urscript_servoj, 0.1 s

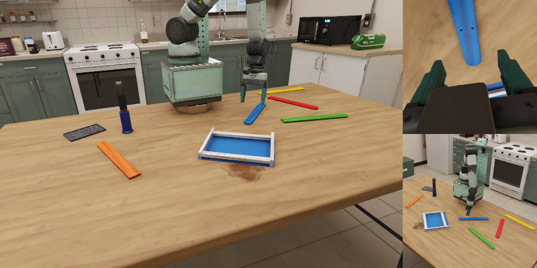R joints -43 43 8 132 -69 17 -18, 247 204 85, 12 -13 -98, 70 71 0, 80. Camera 1168 -337 431, -86 28 -43, 32 95 -4
servoj([-0.7548, 0.7485, 0.1360, 2.3051, -1.2036, 0.2922, -0.3145])
rq_move(38)

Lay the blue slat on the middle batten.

servoj([-0.8000, 0.8099, 0.0851, 2.2909, -1.2746, 0.1632, -0.2216])
rq_move(46)
